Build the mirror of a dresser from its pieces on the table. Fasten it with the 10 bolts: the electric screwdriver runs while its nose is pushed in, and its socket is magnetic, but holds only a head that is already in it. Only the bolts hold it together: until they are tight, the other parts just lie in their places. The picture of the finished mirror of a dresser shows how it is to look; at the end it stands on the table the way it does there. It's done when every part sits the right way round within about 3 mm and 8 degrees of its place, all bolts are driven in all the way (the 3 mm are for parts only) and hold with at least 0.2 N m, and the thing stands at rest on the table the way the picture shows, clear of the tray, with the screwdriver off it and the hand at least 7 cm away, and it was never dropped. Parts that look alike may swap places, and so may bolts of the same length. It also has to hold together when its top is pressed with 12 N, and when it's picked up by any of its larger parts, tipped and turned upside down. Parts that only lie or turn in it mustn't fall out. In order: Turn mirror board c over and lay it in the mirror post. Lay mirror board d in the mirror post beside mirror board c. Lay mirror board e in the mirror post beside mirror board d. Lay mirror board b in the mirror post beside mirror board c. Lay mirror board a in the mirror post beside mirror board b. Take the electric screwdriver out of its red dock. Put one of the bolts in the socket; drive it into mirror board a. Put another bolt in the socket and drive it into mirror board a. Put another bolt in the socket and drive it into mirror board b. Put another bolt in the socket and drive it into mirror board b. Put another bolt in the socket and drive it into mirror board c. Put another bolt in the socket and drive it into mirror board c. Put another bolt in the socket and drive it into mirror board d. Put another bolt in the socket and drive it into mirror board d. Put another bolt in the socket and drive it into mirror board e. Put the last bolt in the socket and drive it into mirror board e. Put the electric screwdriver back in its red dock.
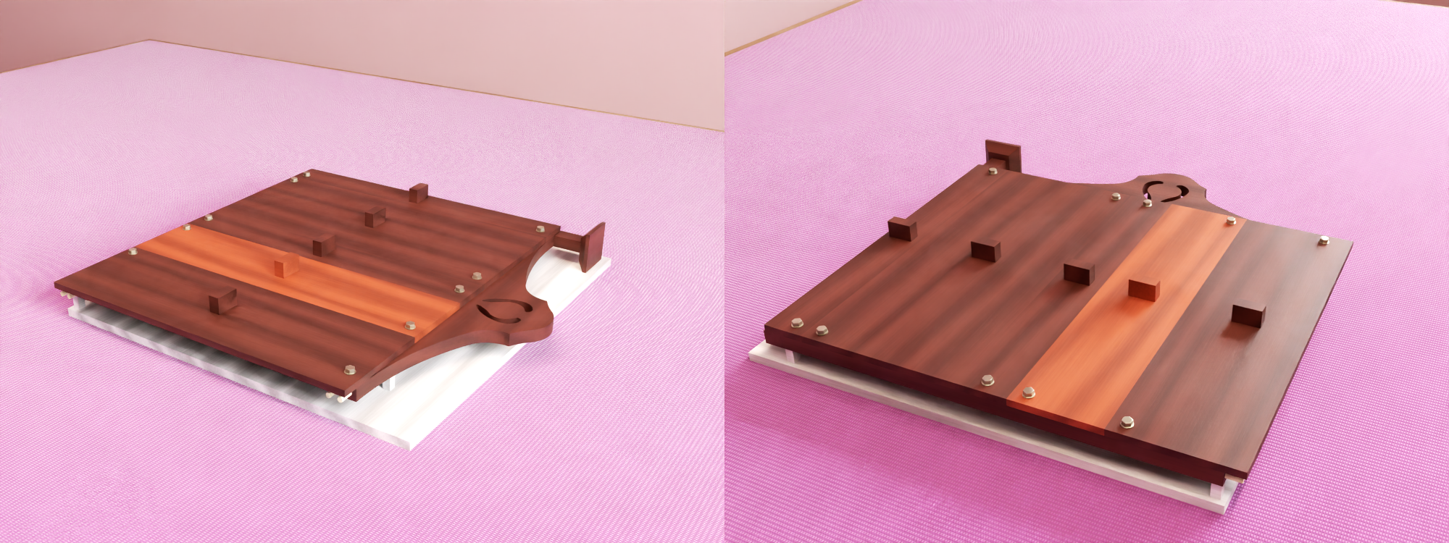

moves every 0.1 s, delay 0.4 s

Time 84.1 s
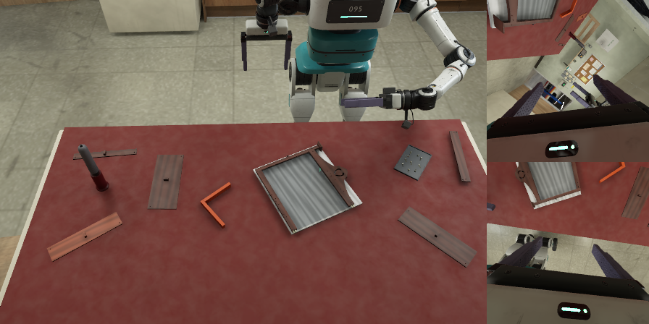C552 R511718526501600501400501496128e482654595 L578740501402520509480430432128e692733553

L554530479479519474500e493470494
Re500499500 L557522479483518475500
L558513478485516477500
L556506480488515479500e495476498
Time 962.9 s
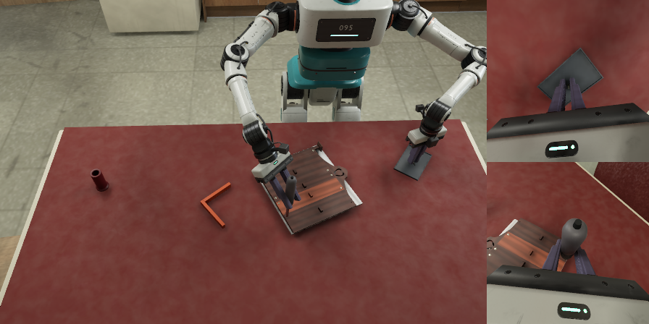C552 R532770421547576456432499427031e486707523 L655802488500600500593500536012e704728545

L501500497
hold
L500500499
hold
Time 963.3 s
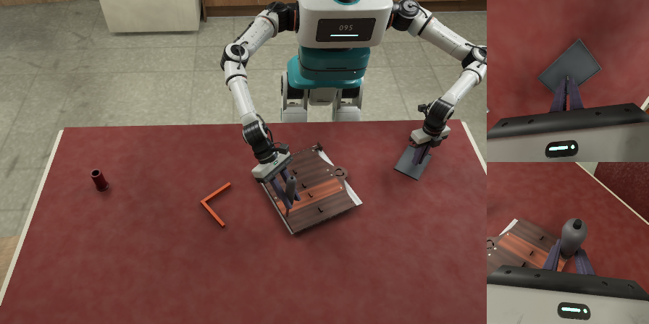C552 R532770421547576456432499427031e486707523 L657799484501600496593501536008e703727544

R500507500
hold
hold
hold
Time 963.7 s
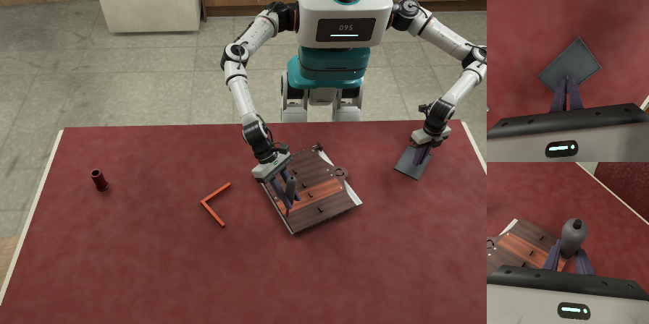C552 R532770421547576455432499427031e486707523 L657799483501600495593501536008e703727544

hold
hold
hold
hold
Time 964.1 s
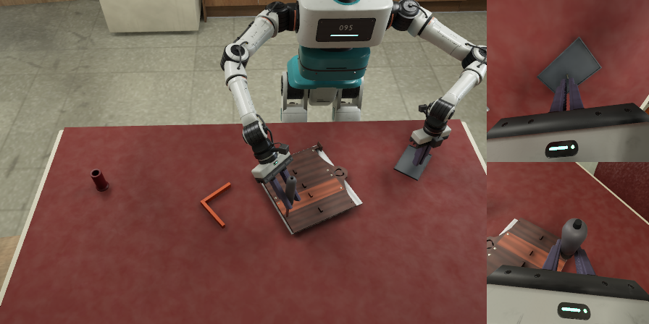C552 R532770421547576455432499427031e486707523 L657799483501600495593501536008e703727544

hold
hold
R500506500
hold
